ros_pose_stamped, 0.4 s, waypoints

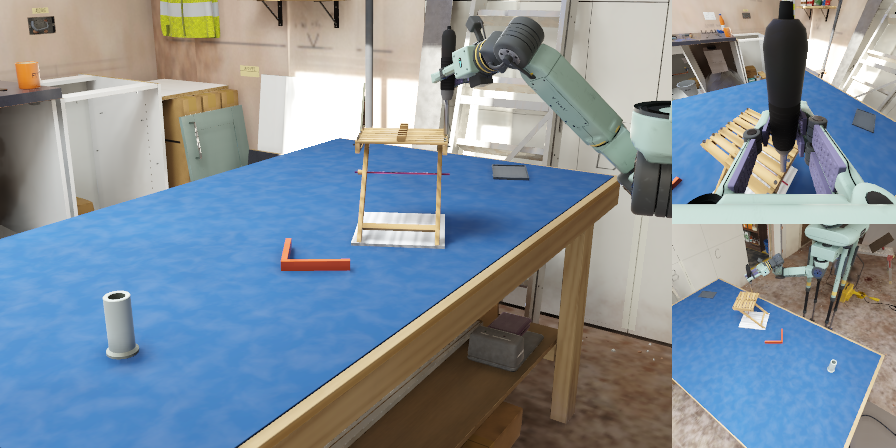R 745 -304 333, 81 -47 -34, -50 -87 1, 28. Base. Camera 27 1085 529, 56 -77 -32, -81 -58 -1
pose: {position: {x: 0.7446, y: -0.3043, z: 0.3332}, orientation: {x: 0.790, y: -0.209, z: 0.555, w: 0.152}}
gripper: {position: 0.0281}
base: {forward: 0.0000, left: 0.0000, turn_left: 0.000}

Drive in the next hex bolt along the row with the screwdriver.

pose: {position: {x: 0.7465, y: -0.3038, z: 0.3289}, orientation: {x: 0.792, y: -0.210, z: 0.554, w: 0.149}}
gripper: {position: 0.0007}
base: {forward: 0.0000, left: -0.0001, turn_left: 0.000}
